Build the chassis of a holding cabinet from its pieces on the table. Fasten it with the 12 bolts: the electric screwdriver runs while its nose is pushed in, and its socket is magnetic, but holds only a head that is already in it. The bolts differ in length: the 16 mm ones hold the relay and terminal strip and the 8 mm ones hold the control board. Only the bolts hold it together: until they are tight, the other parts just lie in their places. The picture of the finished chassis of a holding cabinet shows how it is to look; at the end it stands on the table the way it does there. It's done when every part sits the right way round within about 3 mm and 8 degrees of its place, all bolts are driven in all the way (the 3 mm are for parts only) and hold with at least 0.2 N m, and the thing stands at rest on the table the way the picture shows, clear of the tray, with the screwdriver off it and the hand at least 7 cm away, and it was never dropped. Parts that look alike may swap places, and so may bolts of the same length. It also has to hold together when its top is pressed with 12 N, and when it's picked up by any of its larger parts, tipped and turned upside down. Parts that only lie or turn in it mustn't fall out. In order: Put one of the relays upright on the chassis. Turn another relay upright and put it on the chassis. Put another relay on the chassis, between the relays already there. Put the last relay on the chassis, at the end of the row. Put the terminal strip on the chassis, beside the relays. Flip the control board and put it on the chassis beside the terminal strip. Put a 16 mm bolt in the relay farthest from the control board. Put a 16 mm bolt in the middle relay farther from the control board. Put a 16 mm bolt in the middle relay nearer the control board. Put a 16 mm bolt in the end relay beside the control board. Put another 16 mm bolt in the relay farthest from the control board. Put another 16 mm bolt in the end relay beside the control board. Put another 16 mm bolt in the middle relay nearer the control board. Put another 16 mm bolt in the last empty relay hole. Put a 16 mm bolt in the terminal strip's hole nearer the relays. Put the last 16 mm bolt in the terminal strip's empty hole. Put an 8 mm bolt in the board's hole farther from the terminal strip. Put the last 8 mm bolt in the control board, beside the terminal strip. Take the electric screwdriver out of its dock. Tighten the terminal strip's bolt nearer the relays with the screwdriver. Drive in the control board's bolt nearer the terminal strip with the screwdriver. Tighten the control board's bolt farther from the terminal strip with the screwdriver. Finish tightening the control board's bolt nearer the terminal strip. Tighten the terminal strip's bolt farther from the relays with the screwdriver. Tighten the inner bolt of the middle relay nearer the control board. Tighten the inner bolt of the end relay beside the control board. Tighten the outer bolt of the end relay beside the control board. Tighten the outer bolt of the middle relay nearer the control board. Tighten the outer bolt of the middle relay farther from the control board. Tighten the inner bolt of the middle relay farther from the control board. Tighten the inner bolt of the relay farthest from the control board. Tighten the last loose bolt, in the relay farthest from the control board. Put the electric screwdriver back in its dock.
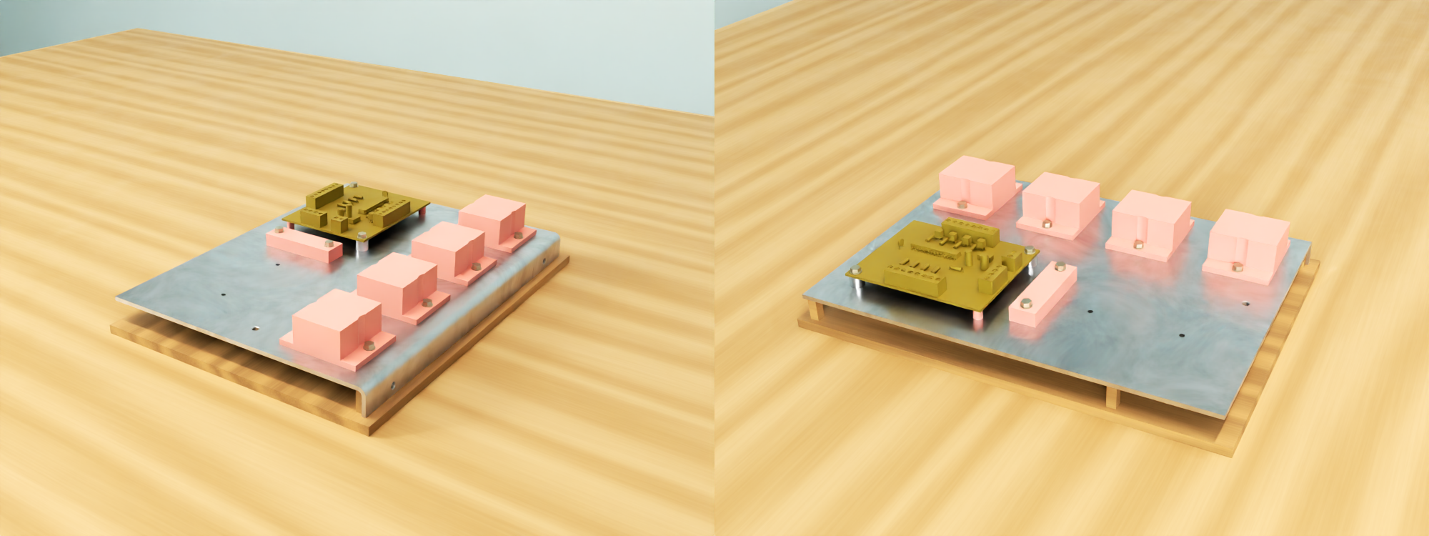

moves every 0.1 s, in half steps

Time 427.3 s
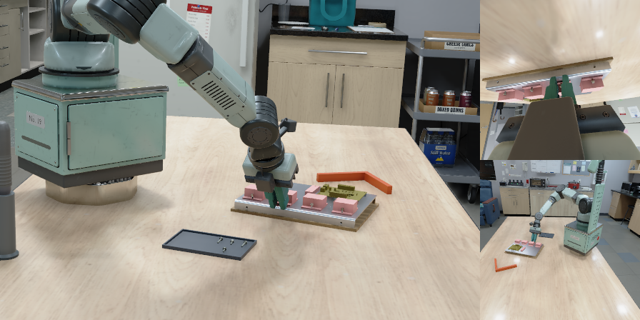C514 R527616638523582553408502538011e458517578

hold
hold
Re478536487
hold
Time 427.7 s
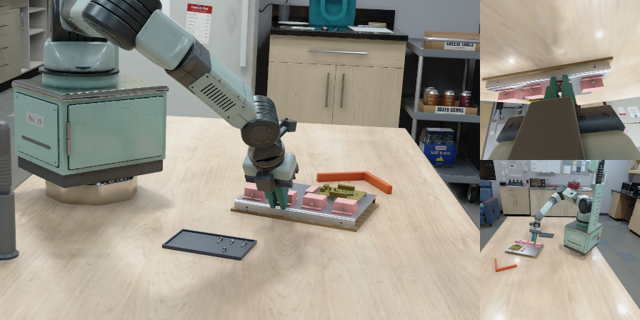C514 R527616638523582553408502538011e456519577

hold
hold
hold
hold
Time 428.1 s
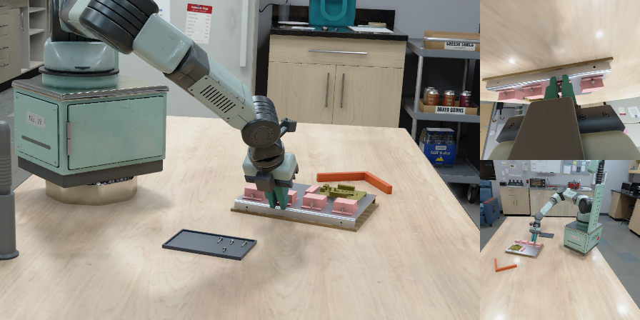C514 R527616638523582553408502538011e455521577

hold
hold
hold
hold
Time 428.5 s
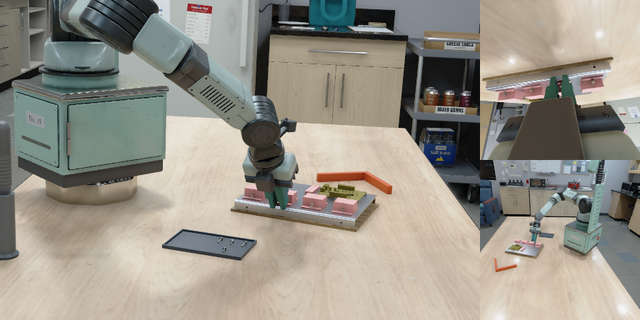C514 R527616638523582553408502538011e455521577

hold
hold
hold
hold
